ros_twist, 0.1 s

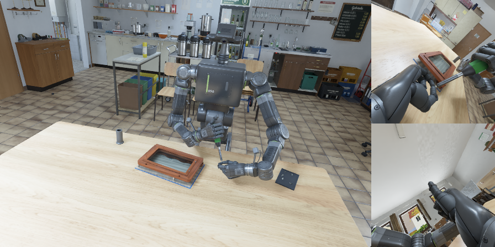R 331 82 263, -42 87 27, 80 21 56, 0, tips 66 95 80, 22 43 72, 6 38 69, -11 36 68, -27 38 71. L 417 94 82, -72 -62 -31, -67 73 10, 0, tips 18 -41 106, 19 -53 108, 6 -45 63, -10 -43 56, -22 -42 51. Base. Camera 1392 79 779, -87 -17 -45, -23 97 7

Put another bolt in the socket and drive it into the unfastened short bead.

right_twist: {linear: {x: 0.000, y: 0.000, z: 0.000}, angular: {x: 0.00, y: 0.00, z: 0.00}}
right_gripper: {position: 0.000}
right_thumb: {thumb_x: 0.000, thumb_y: 0.000, thumb_z: 0.000}
right_index: {index_x: 0.000, index_y: 0.000, index_z: 0.000}
right_middle: {middle_x: 0.000, middle_y: 0.000, middle_z: 0.000}
right_ring: {ring_x: 0.000, ring_y: 0.000, ring_z: 0.000}
right_little: {little_x: 0.000, little_y: 0.000, little_z: 0.000}
left_twist: {linear: {x: 0.000, y: 0.000, z: 0.000}, angular: {x: 0.00, y: 0.00, z: 0.00}}
left_gripper: {position: 0.000}
left_thumb: {thumb_x: 0.000, thumb_y: 0.000, thumb_z: 0.000}
left_index: {index_x: 0.000, index_y: 0.000, index_z: 0.000}
left_middle: {middle_x: 0.000, middle_y: 0.000, middle_z: 0.000}
left_ring: {ring_x: 0.000, ring_y: 0.000, ring_z: 0.000}
left_little: {little_x: 0.000, little_y: 0.000, little_z: 0.000}
cmd_vel: {linear: {x: 0.000, y: 0.000}, angular: {z: 0.00}}
